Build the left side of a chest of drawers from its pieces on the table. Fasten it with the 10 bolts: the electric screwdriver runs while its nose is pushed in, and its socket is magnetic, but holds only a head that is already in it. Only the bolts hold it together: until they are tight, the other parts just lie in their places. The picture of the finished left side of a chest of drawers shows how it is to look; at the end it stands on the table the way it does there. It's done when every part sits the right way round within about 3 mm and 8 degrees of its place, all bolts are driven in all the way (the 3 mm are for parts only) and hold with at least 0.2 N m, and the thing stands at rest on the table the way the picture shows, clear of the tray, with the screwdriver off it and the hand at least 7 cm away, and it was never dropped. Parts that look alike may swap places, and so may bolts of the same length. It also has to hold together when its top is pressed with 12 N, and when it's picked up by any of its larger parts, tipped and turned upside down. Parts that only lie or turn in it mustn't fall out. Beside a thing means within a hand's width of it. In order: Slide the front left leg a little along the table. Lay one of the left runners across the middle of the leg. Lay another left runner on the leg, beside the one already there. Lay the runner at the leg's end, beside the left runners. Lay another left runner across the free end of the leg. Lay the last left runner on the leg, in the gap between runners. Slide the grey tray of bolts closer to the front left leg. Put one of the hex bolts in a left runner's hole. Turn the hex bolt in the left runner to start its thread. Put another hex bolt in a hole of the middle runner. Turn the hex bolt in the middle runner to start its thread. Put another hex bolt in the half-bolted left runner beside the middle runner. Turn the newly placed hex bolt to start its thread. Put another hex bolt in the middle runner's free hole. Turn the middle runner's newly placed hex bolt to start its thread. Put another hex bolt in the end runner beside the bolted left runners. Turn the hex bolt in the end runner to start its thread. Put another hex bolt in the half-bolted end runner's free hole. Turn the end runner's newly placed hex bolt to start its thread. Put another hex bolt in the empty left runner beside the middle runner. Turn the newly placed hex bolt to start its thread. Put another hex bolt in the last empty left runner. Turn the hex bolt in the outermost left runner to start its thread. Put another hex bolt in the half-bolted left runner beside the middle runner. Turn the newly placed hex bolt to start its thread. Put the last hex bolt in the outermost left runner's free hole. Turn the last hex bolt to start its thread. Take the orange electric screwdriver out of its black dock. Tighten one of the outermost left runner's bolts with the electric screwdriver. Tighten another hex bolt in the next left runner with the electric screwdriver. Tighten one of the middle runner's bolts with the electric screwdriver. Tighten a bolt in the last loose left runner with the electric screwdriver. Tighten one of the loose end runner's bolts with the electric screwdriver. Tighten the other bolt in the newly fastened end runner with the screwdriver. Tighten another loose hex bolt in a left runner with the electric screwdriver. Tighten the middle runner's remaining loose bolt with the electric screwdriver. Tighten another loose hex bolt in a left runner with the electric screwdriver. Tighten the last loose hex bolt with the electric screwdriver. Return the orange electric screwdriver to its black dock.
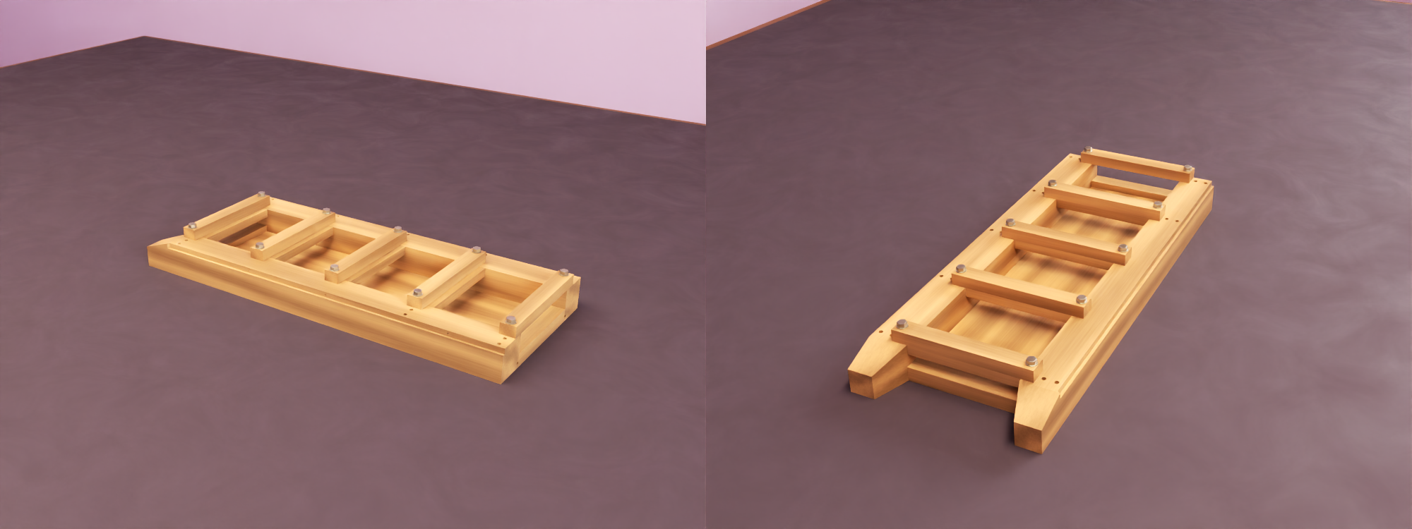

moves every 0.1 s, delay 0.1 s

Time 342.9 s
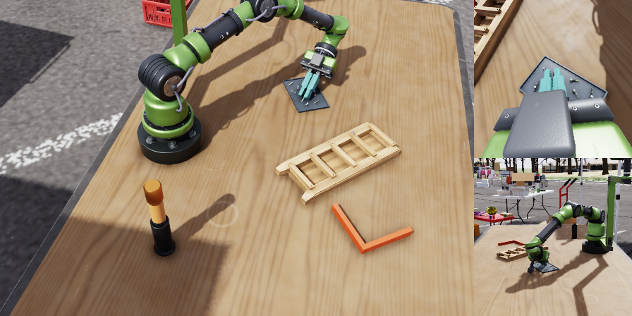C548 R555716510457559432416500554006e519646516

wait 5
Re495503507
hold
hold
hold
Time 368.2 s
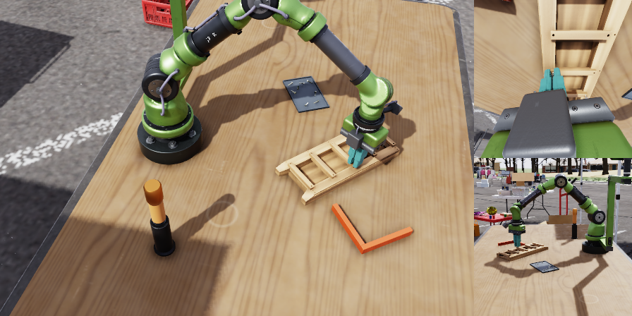C548 R580711441501600500448500586006e518612466

R499502500500554501500
R499502500500554501500
R499502500500553501500
R499502500500553501516
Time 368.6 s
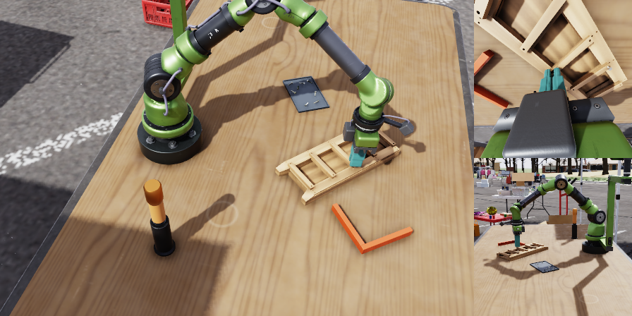C548 R580711441501600501526499597006e520615472

R499502500500538501500
R499502500499516500500
hold
hold
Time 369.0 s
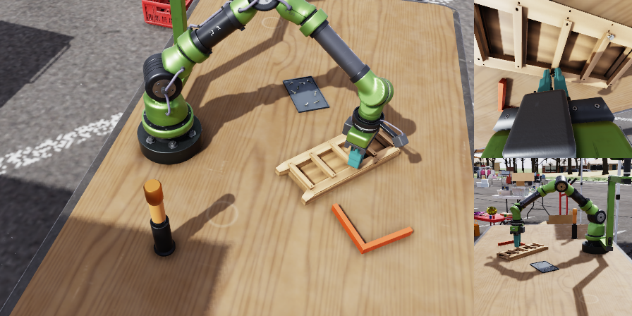C548 R580711441501600500556500583022e520616476

hold
hold
hold
hold
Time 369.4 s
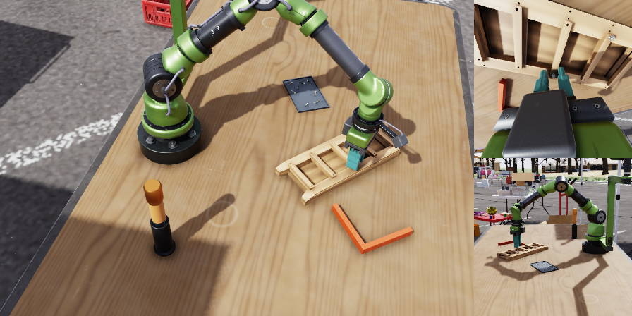C548 R580711441500600500556500583022e521616476

hold
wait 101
R500498500
R501495500
R500493502500499500500
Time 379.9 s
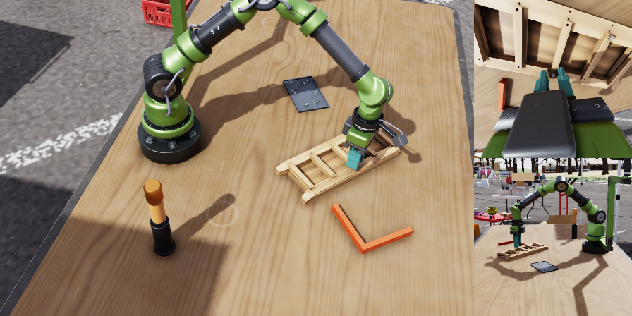C548 R580710441500600500556500583022e520616476

R498492506498495501500
R496492513495490501491
R494494520493484501500
R492498526491479503500
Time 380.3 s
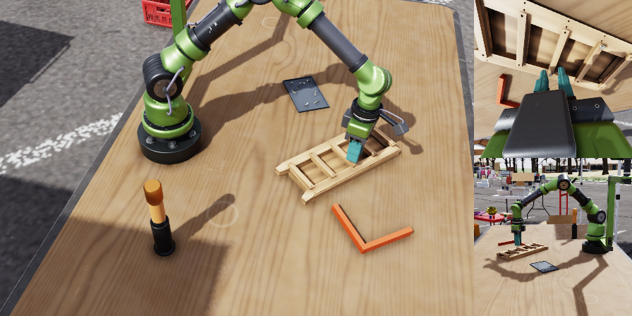C548 R578707447500600493543506590022e517613481

R491500530490475504500
R490501532489473505500
R490501532488474505500
R491501532488474506500
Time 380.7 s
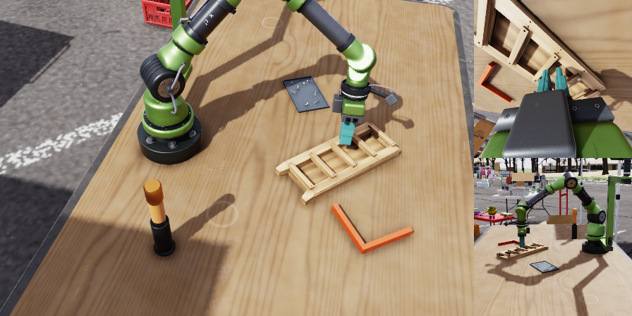C548 R574707460499597476505524597013e511611492

R492500533489474508500
R492499533489474510500
R493499533488475510500
R493499534488476511500e495505514
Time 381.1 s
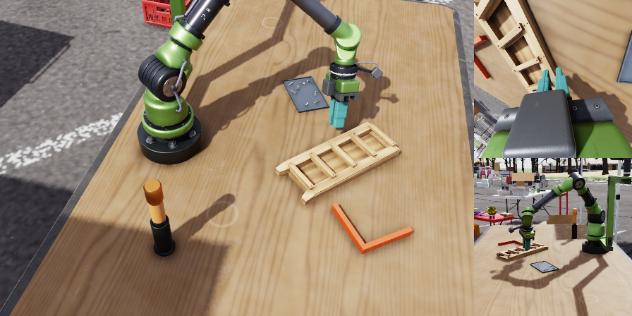C548 R571707475499591459464538585013e506613503

R494499534489476513500e501504505
R495498533489476514500e505506503
R494498534488477515500e507509504
R494498535488478516500e509513505
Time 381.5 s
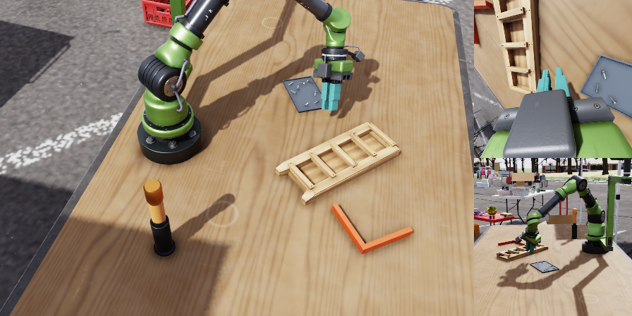C548 R569706490498582443429539559013e508615505

R495500536489478517500e511517508
R495501536489479517500e512522511
R494502535488480518500e510526515
R494505532489481518500e510530516
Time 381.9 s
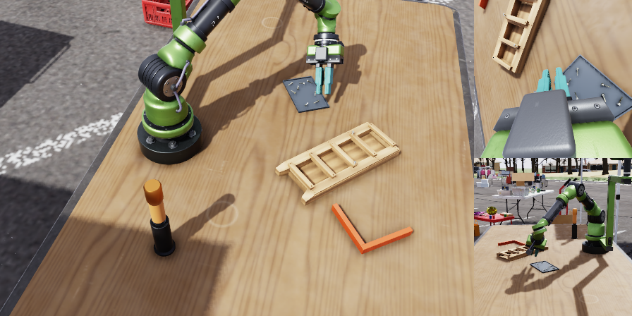C548 R567706505498571429407524526013e512625510

R495509529490483518500e510532516
R497512523491487515500e509532514
R498514517493490511500
R499512510496494507500
